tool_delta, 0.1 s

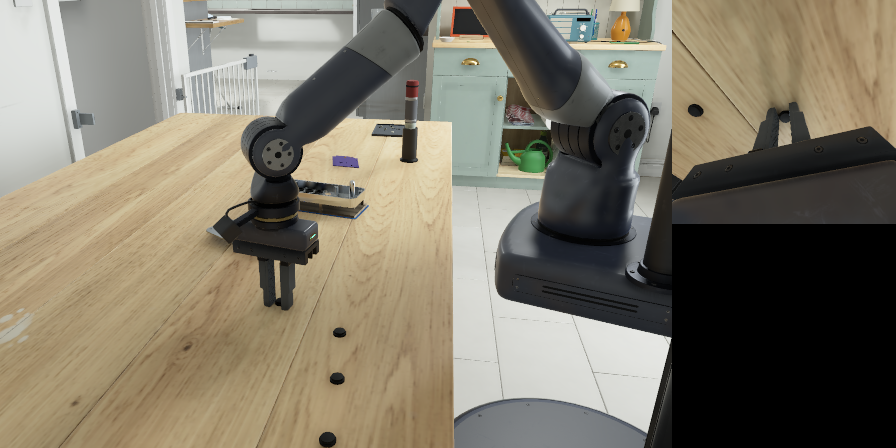R -85 417 734, 0 100 0, -93 0 38, 17. Base. Camera 429, 0 38 93, 100 0 0

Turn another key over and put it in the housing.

R499500499500500500498
